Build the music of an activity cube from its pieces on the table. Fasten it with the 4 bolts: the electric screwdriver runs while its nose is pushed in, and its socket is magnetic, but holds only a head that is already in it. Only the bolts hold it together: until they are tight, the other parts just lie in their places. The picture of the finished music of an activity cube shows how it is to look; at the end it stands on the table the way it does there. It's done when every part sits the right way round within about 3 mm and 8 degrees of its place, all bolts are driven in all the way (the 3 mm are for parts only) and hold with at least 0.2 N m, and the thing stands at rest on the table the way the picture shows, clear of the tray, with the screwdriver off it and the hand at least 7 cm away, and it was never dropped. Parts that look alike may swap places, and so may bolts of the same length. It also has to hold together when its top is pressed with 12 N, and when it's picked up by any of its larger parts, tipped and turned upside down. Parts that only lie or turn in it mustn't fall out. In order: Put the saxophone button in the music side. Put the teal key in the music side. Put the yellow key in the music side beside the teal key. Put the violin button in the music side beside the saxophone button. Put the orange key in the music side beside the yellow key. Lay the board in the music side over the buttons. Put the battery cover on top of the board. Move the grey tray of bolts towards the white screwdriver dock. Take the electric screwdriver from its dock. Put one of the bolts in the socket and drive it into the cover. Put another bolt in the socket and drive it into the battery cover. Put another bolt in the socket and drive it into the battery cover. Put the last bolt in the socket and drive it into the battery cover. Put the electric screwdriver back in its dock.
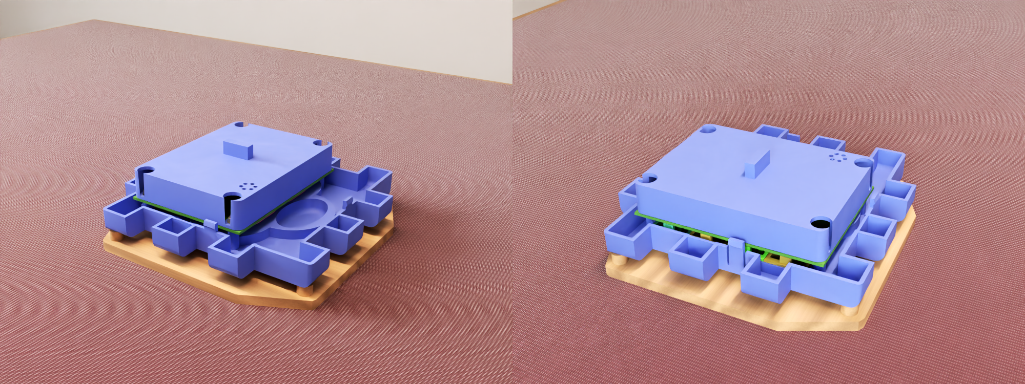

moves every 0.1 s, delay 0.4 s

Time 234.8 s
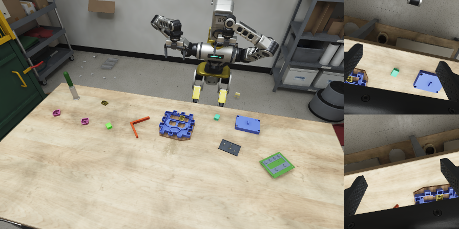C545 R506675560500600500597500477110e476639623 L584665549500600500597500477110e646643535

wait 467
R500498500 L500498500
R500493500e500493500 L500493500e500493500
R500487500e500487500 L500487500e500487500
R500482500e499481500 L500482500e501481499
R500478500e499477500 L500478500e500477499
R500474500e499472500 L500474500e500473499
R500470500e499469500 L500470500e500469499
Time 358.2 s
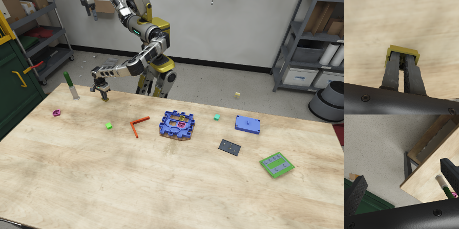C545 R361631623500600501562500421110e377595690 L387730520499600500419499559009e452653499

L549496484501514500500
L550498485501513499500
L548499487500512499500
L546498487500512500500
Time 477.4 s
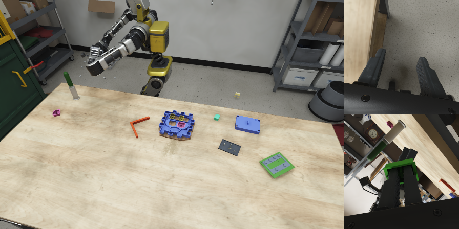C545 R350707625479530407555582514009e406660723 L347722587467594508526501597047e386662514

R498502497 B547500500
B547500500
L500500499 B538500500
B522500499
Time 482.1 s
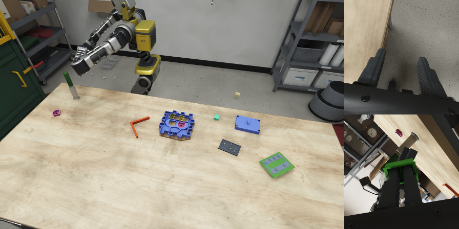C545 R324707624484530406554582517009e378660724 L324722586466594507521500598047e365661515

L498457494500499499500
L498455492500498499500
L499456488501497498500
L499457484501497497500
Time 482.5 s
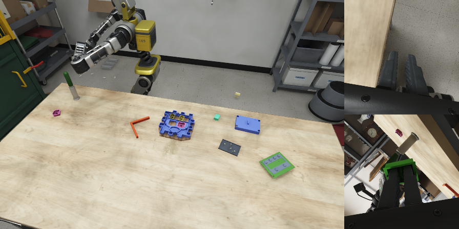C545 R324707624484530406554582517009e378660724 L324711585466594507521500598013e366657513

L497457481500496497500
L496459479500496497500
L496462475501495497500
L496464471501494496500
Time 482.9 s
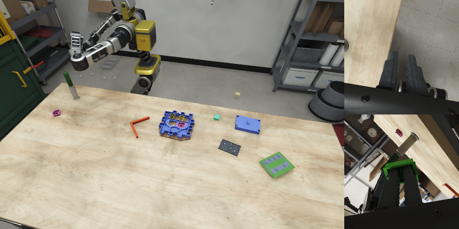C545 R324707624484530406554582517009e378660724 L324694581468595507517499598013e367652511

L494468467501494496500
L492473465501495496500
L490478462500494496500e509493495
L489481461500494496500
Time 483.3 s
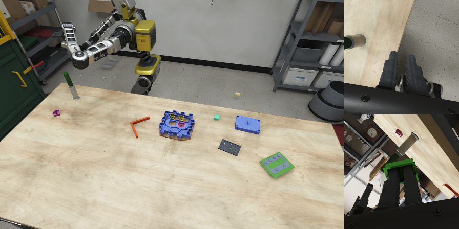C545 R324707624484530406554582517009e378660724 L322676571472596506511497599013e371647508

L490486459500494496500
L491491458500494497500
L491495458500494497500
L491500457500494496500
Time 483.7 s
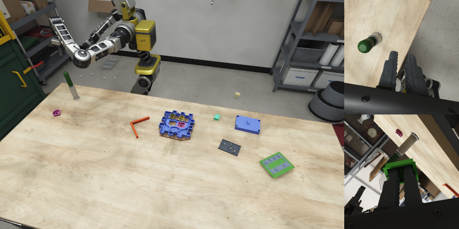C545 R324707624484530406554582517009e378660724 L318664555478597505502495600013e375644506

L490507458500494496500
L490513459499493497500
L491519460499494497500
L492525462499494496500
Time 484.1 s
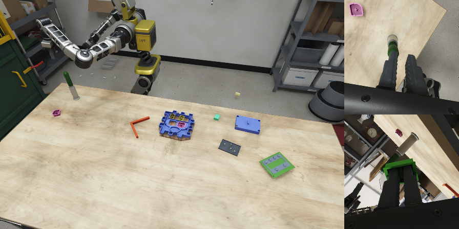C545 R324707624484530406554582517009e378660724 L314661536483598504493494600013e378643504

L492530465500494496500
L493534468500494497500
L496538471499494498500
L498540474499495498500
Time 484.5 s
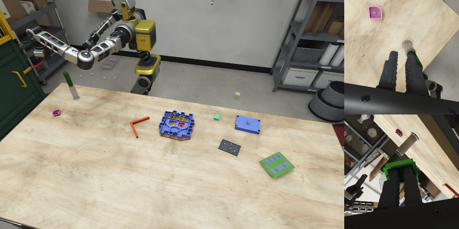C545 R324707624484530406554582517009e378660724 L310669516490599503482496598013e380645503

L498541478499495497500
L497543483499496497500
L496545488499496498500
L496545490500496498500
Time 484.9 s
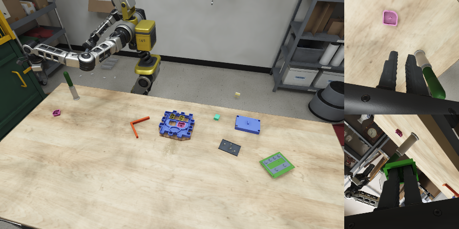C545 R324707624484530406554582517009e378660724 L308683505493600502474497597013e381647502

L497544491500496498500
L498542493499497499500
L499539496499498499500e494506504
L499535499
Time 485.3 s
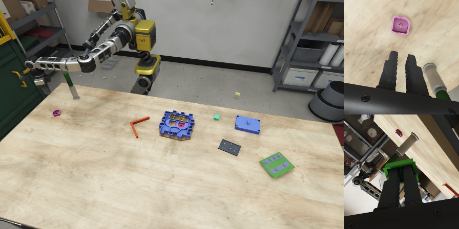C545 R324707624484530406554582517009e378660724 L307705497498600501467499594013e380651503

L498525499500499500500
L499516499500499500500
L500507499
hold
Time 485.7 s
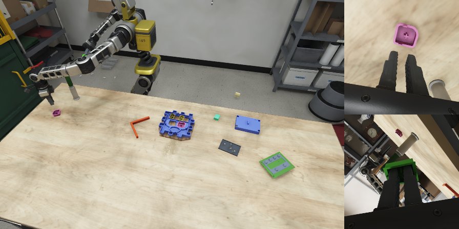C545 R324707624484530406554582517009e378660724 L306721495500600500464500593013e377653505

hold
hold
hold
hold
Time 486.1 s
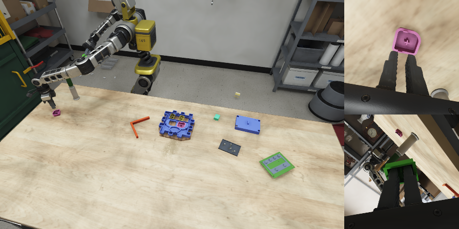C545 R324707624484530406554582517009e378660724 L306727495500600500463500593013e375656506

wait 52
L499503501
L497508503
L495514504500501500500
L494519503
L495519501499501500500
L497517501
L499512500500501500500
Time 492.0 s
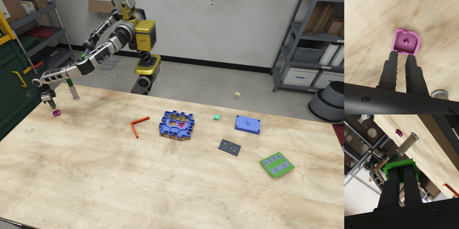C545 R324707624484530406554582517009e378660724 L305728496500600500463500593013e375656507

L499506500
L500502500
L500501500
hold
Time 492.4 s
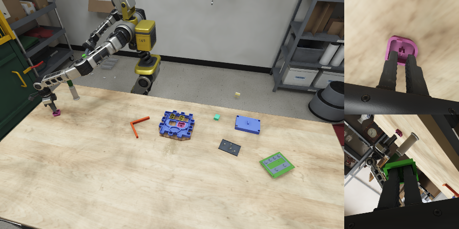C545 R324707624484530406554582517009e378660724 L303737497501600500465501594013e371660510

hold
hold
hold
hold
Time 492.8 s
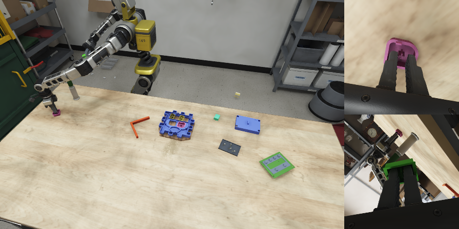C545 R324707624484530406554582517009e378660724 L303738496500600500465500594013e370661510

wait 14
L500501500
L500502500
L501503499
L501504499
L500505499
L499506499
L500506500
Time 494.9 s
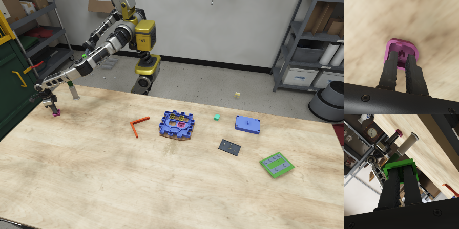C545 R324707624484530406554582517009e378660724 L303738496500600500465500594013e370661510

L500506500
L500505500
L500503501
hold
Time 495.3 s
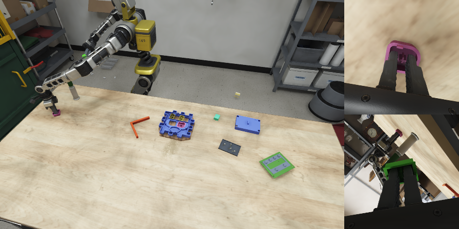C545 R324707624484530406554582517009e378660724 L303741496500600500465500594013e370662511

hold
L500500500500500500486
hold
hold
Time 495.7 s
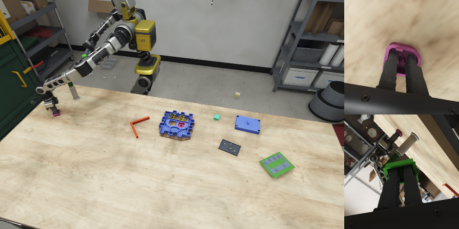C545 R324707624484530406554582517009e378660724 L303742496500600500465500594013e369663511

hold
hold
hold
hold
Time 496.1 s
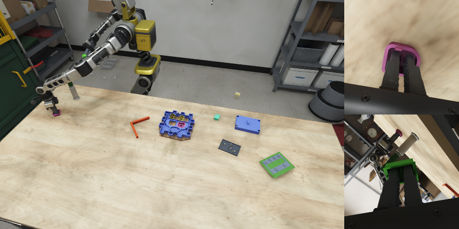C545 R324707624484530406554582517009e378660724 L303742496500600500465500594008e369663511

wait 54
L500499500
L501495500
L501488500
L500482499
L499478499
L499477500
L500478500
L500481500
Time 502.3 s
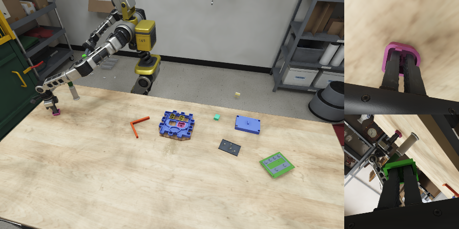C545 R324707624484530406554582517009e378660724 L303740496500600500465500594008e370661510

L500487501
L500493501
L500497501
hold
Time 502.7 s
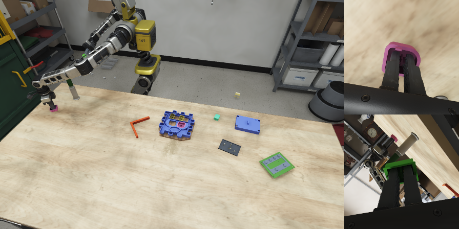C545 R324707624484530406554582517009e378660724 L303730496500600500465500594008e372658508

hold
hold
hold
B499500500
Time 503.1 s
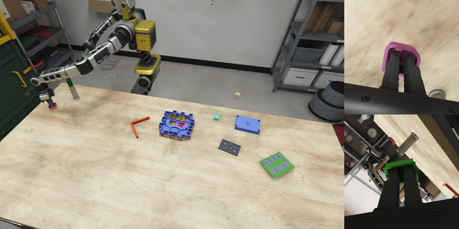C545 R324707624484530406554582517009e378660724 L303726496500600500465500594008e373656508

B495500500
B488500500
B480500500
B473500500
B466500500
B460500500
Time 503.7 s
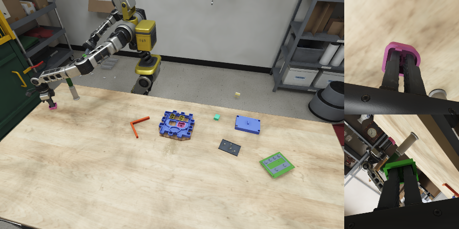C545 R325707624484530406554582517009e378660724 L304726496501600500465500594008e374656508

B454500500
B449500500
B445500500
B441500500
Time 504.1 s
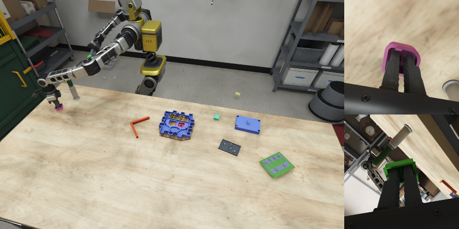C545 R338707621484530406554582517009e389660721 L317726494501600500465500594008e385656505

B436500500
B433500500
B431500500
B430500499
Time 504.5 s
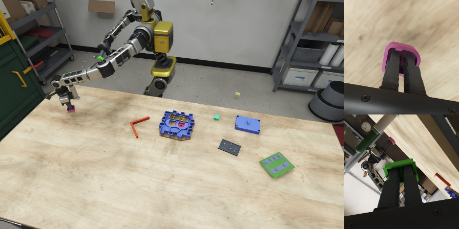C545 R364707616484530406554582517009e417660715 L343726488500600500465500594008e413656499

B429500499
B429500500
B429500500
B430500500
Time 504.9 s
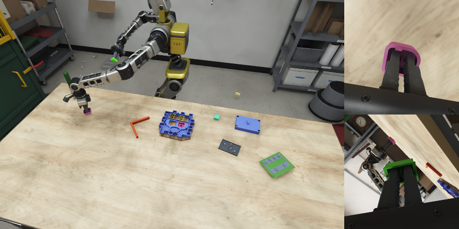C545 R393707610484530406554582517009e447660709 L372726482500600500465500594008e442656493

B433500500
B436500500
B439500500
B443500500
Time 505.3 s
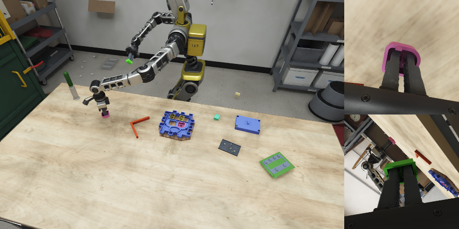C545 R420707604484530406554582517009e470660704 L399726476500600500465500594008e465656488

B448500500
B453500500
B459500500
B465500500
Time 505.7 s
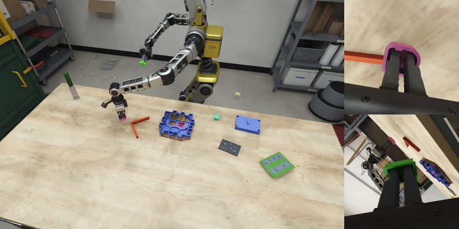C545 R451707597484530406554582517009e504660697 L429726470500600500465500594008e499656481

B472500500
B479500500
B486500500
B493500500
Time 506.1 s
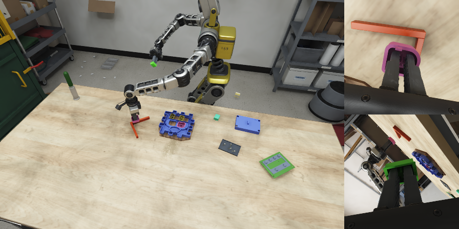C545 R467707594484530406554582517009e519660694 L446726466500600500465500594008e514656478

hold
hold
hold
hold
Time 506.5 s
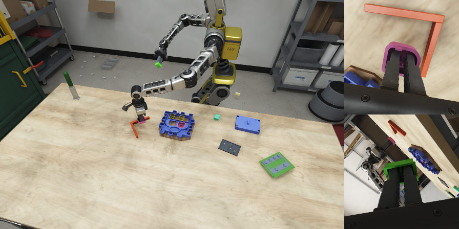C545 R475707592484530406554582517009e529660692 L454726464500600500465500594008e524656476

hold
hold
hold
hold
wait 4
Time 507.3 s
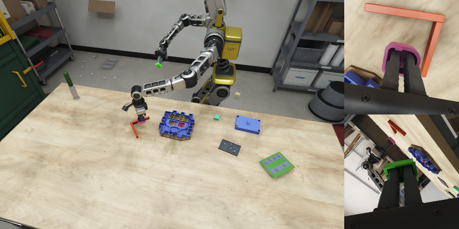C545 R475707592484530406554582517009e529660692 L454726465500600500465500594008e524656476

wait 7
L500499500
L501495500
L503488500500498500500
L509479501500494500500
L516473502500490500500
L525473503500486500500
L532478504500483500500
L538484504501481499500
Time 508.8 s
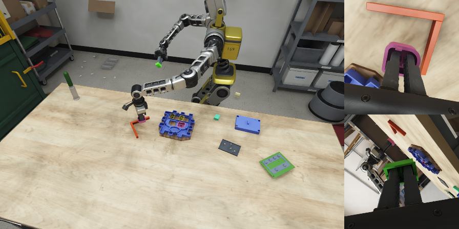C545 R475707592484530406554582517009e529660692 L454724465500600500464500593008e525655475

L542490505501481499500
L543498506501481499500
L544505506501480499500
L543512505500480500500
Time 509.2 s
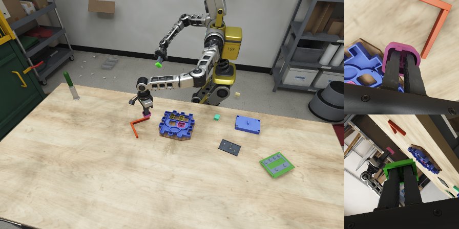C545 R475707592484530406554582517009e529660692 L464713466500600499447501585008e537650469

L541518504500481500500e534489498
L536523503501481500500
L529527503501482500500
L522529502500484499500
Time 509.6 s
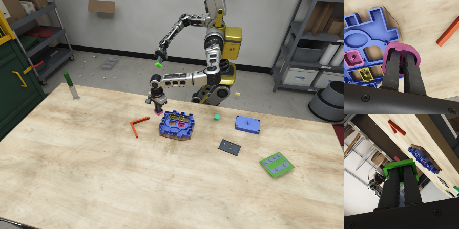C545 R475707592484530406554582517009e529660692 L483711468500600500424500565008e554643464

L514527501500487499500
L508520501500491500500
L504513501500495500500
L502506501500498500500
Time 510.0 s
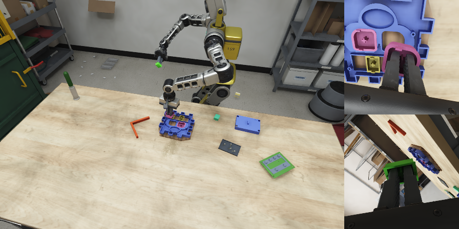C545 R475707592484530406554582517009e529660692 L499721470500600500409500541008e565639464

hold
hold
hold
hold
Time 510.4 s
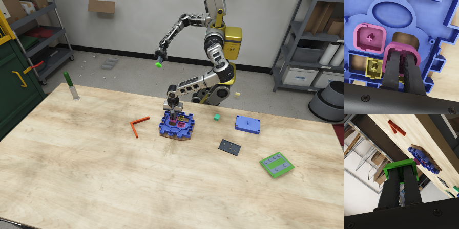C545 R475707592484530406554582517009e529660692 L503730470501600500404501527008e565639464

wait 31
L500501499
L499502497
L498504496500501500500
L497507496
L496508497500501500500
L497507498
